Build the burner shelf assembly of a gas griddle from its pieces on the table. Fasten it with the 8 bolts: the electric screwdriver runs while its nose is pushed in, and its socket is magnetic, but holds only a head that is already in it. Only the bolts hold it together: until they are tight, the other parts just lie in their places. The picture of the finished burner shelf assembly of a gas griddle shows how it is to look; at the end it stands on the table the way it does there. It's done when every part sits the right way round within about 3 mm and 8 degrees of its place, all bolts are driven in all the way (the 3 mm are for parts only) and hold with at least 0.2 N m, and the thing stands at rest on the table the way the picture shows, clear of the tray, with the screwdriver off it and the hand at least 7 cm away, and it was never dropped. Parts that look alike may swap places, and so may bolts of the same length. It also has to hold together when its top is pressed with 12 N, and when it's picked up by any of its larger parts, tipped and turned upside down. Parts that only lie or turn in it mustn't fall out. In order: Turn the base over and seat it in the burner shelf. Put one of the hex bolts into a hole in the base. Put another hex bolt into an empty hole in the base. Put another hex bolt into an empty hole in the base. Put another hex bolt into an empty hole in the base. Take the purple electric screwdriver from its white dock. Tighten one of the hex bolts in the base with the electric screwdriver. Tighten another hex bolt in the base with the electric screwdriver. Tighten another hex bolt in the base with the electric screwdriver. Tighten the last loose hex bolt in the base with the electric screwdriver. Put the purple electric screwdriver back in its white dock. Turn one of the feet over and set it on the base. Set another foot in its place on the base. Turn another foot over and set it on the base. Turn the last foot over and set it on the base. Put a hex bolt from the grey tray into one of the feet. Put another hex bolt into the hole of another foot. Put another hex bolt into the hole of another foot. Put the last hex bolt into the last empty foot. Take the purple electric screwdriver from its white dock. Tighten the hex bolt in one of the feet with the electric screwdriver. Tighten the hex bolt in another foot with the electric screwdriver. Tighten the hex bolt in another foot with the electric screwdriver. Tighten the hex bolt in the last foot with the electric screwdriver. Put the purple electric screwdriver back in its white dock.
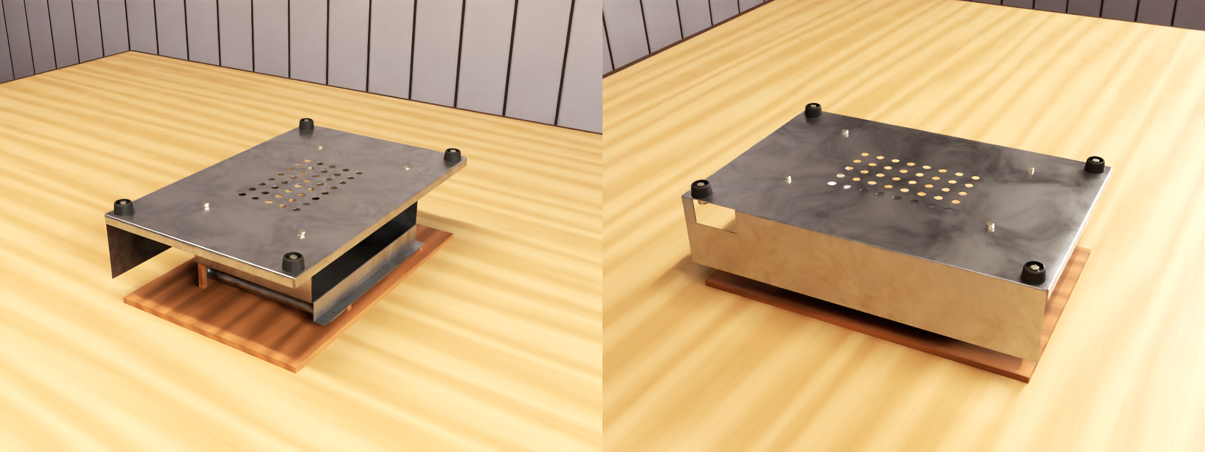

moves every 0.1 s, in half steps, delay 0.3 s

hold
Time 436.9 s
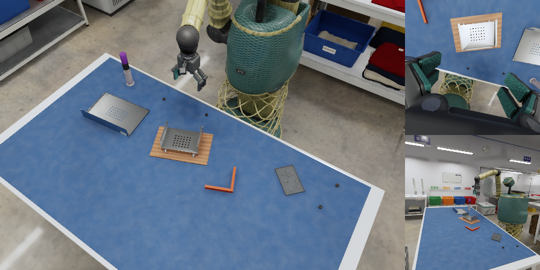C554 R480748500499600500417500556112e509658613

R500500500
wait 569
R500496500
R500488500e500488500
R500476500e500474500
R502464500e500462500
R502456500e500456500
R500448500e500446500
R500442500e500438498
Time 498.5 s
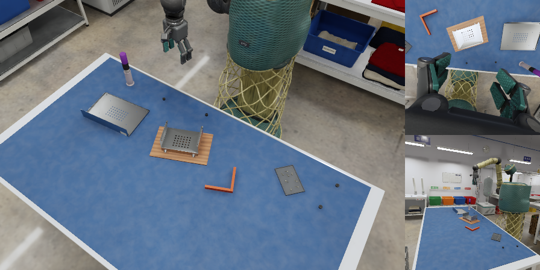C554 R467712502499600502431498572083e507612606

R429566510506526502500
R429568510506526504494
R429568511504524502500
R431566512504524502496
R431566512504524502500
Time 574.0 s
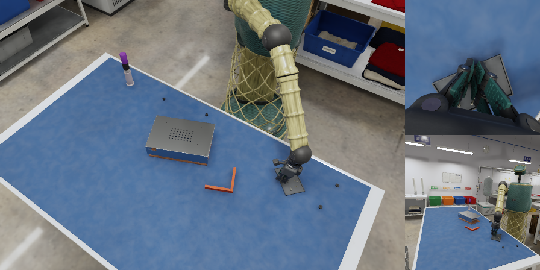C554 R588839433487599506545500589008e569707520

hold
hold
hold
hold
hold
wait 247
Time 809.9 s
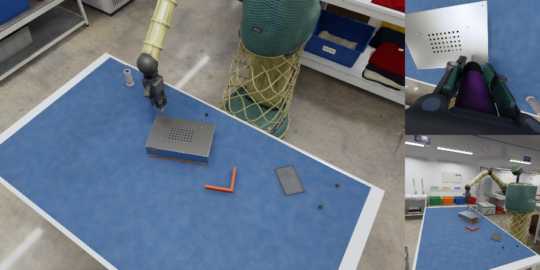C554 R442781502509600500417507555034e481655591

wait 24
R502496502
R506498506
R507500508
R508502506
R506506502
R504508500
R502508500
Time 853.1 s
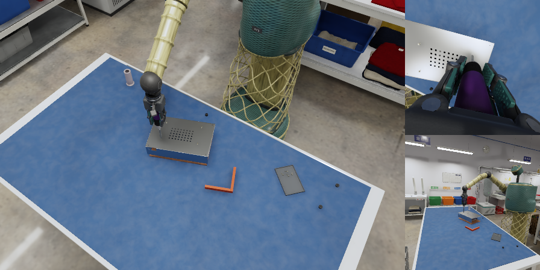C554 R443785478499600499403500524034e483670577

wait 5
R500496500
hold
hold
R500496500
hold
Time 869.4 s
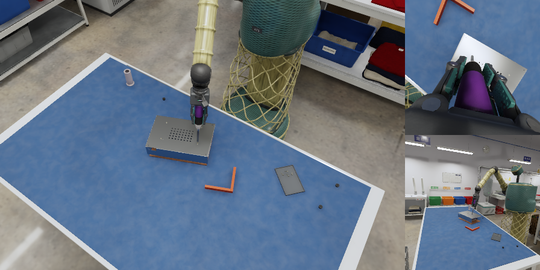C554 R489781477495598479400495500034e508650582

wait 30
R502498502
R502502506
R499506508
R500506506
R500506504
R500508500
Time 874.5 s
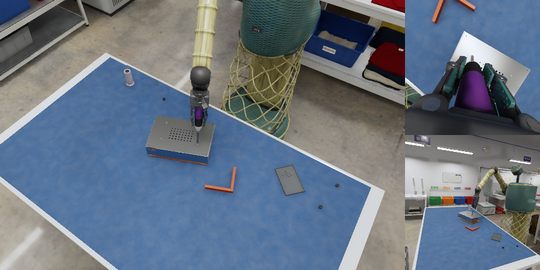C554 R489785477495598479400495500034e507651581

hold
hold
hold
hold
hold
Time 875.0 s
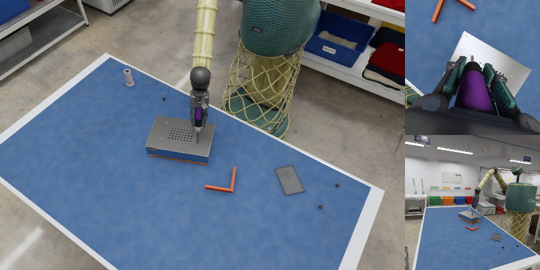C554 R489786477495598478400495500034e507652580

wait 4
R500498500
R500496498504498500500
R500494494506498500500
R501494492506500498500
R499494492506502498500
R497496492508500499500
R499496490508500499500
R499496490508500499500
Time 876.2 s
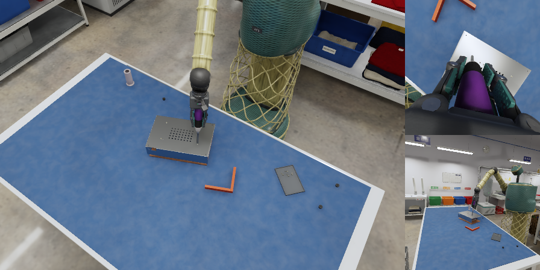C554 R489785476496598482400495499034e506653579

R499496490508500499500
R499496490506500498500
R499496490506500498500
R499496490508500499500
R499498490508500499500
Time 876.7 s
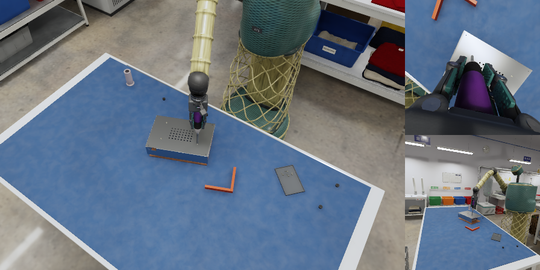C554 R488785473497599490400497500034e506657576

R499498490506500498500
R497498490506500498500
R497498492506500498500
R498498496
R500496498502500500500
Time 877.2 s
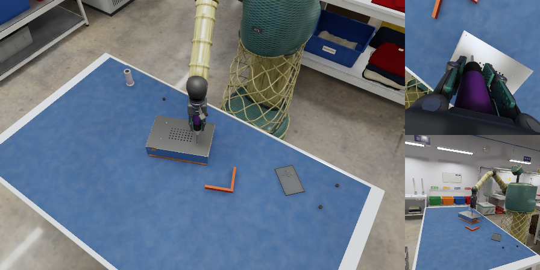C554 R488785471499600497400499499034e505662573

hold
hold
hold
hold
hold
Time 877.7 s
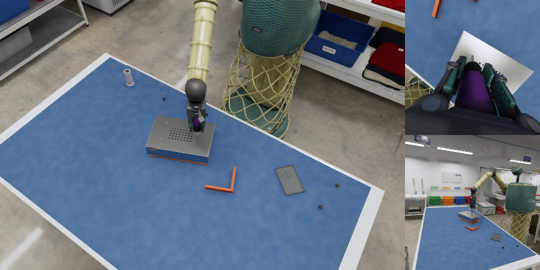C554 R487785469500600500400500499034e505664571

hold
hold
hold
hold
R500498500
hold
R500500500
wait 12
R500498500
R500496500
hold
hold
hold
hold
hold
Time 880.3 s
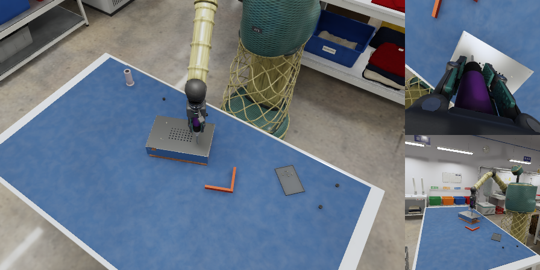C554 R487785469500600500400500499034e504665571

hold
hold
hold
hold
hold
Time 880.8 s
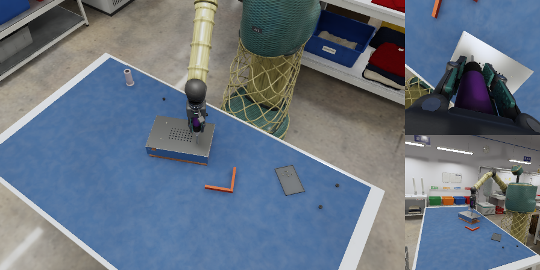C554 R487785469500600500400500499034e504665571

hold
R502498502
hold
R500498500
R500500500
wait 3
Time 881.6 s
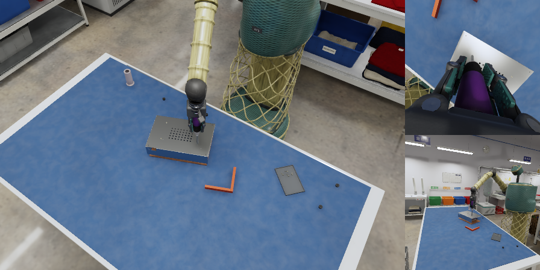C554 R487785469499600500400499499034e505665571

hold
hold
hold
hold
hold
hold
R500498500
R500496500
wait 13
R500498502
hold
hold
hold
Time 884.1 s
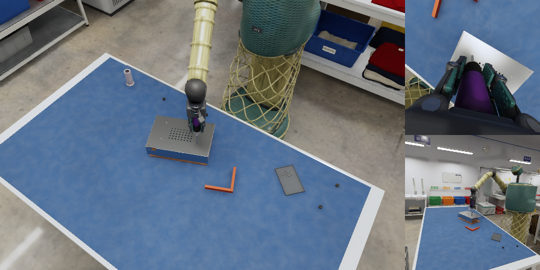C554 R487785469500600500400500499034e504665571

hold
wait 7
R500496500
R502494500
hold
hold
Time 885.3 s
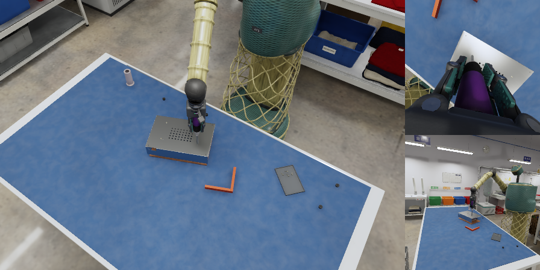C554 R487785469500600500400500499034e504664571

R500496500
hold
hold
hold
hold
hold
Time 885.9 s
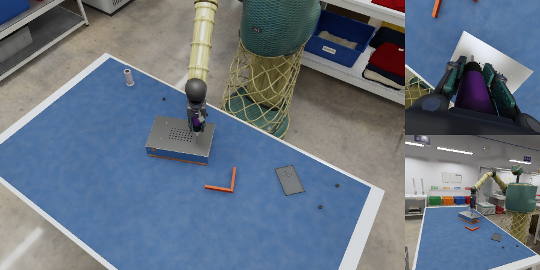C554 R487785469499600500400499499034e505664571

hold
hold
R502498500
R502500500
R500500500
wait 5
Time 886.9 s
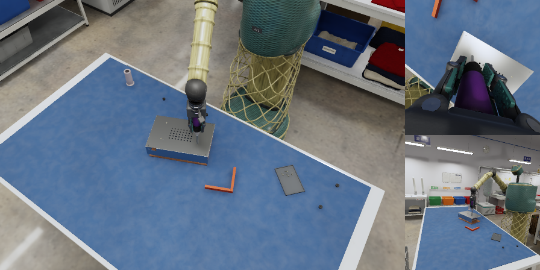C554 R487785469499600500400499499034e505665571

hold
hold
hold
hold
hold
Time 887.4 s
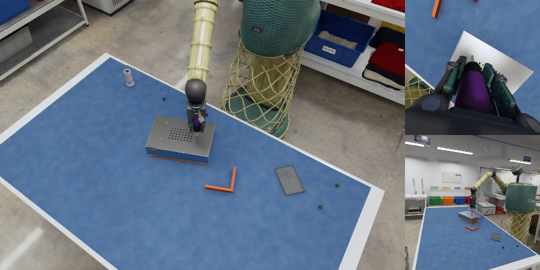C554 R487785469499600500400499499034e505665571

hold
hold
R502496500
R502494502
hold
hold
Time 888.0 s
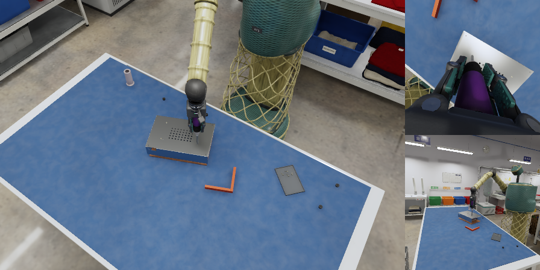C554 R487785469499600500400499499034e505665571

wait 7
R500498500
R500500500
hold
hold
R500500500
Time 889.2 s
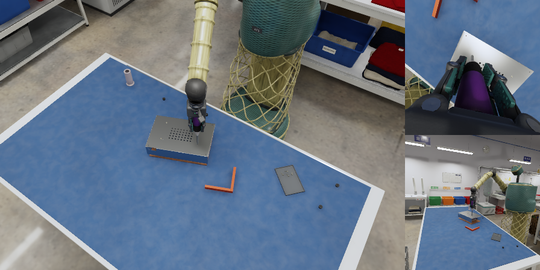C554 R487785469499600500400499499034e505664571

hold
hold
hold
hold
hold
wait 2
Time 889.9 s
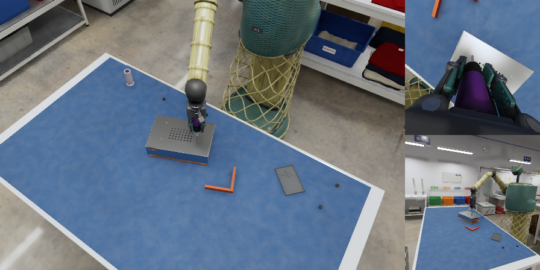C554 R487785469499600500400499499034e505665571

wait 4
R500496500
hold
hold
hold
R500496500
hold
hold
hold
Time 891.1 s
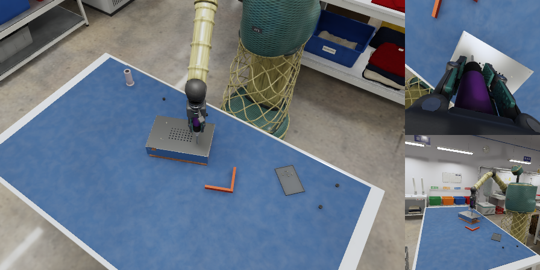C554 R487785469499600500400499499034e505665571

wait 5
R498498500
hold
R500498502
hold
hold
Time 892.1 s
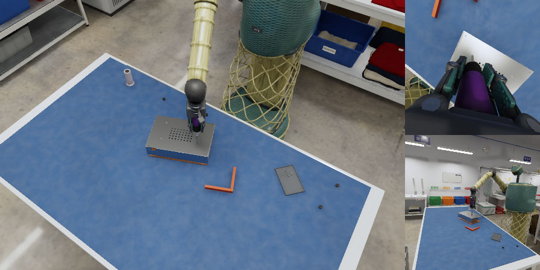C554 R487785469500600500400500499034e504665571

R500500500
hold
hold
hold
hold
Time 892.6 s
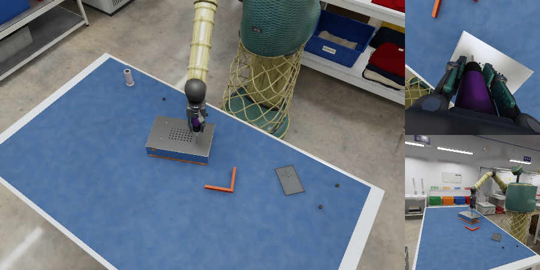C554 R487785469500600500400500499034e504665571

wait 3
R500502500
R500506500
R500510500
R500510500
hold
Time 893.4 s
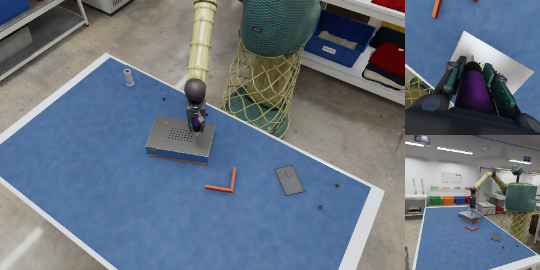C554 R487785469500600500400500499034e504665571

hold
hold
hold
hold
R500506500
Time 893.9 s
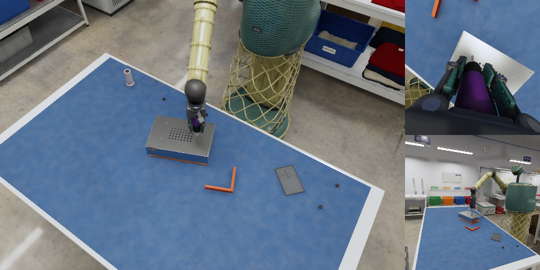C554 R487786469500600500400500499034e504665570

hold
hold
hold
R500506500
hold
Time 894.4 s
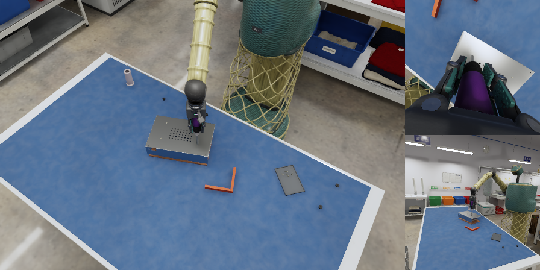C554 R487786469500600500400500499034e504665570

hold
hold
hold
hold
R500506500
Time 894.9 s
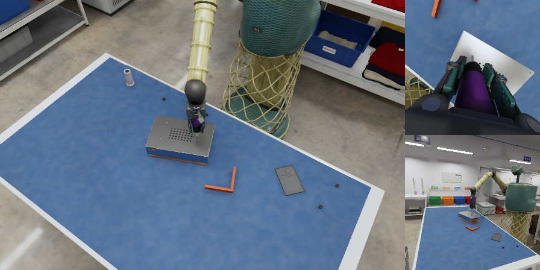C554 R487786469500600500400500499034e504665570

R500508500
R500508500
R500508500
R500508500
R500510500
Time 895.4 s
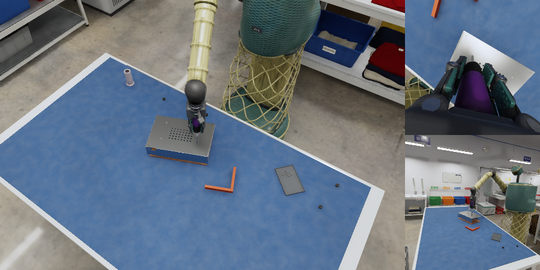C554 R487786469500600500400500499034e504665570

hold
hold
R500508500
hold
R500510500
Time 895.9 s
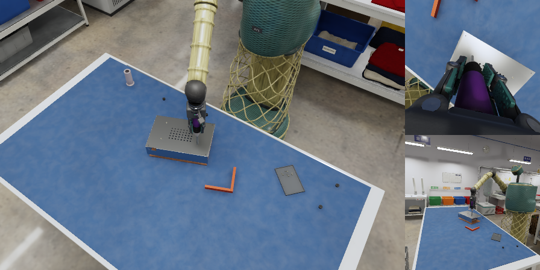C554 R487787469500600500400500499034e504666570

hold
hold
hold
hold
hold
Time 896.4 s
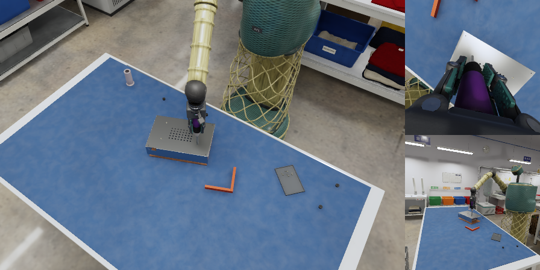C554 R487787469500600500400500499034e504666570

hold
hold
hold
hold
hold
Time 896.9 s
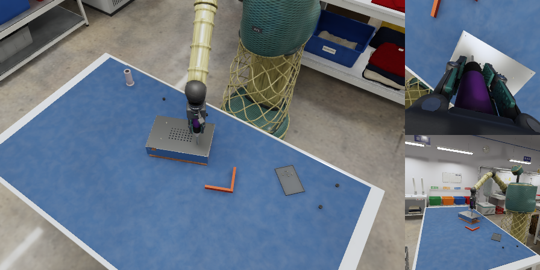C554 R487787469500600500400500499034e504666570

hold
hold
hold
hold
hold
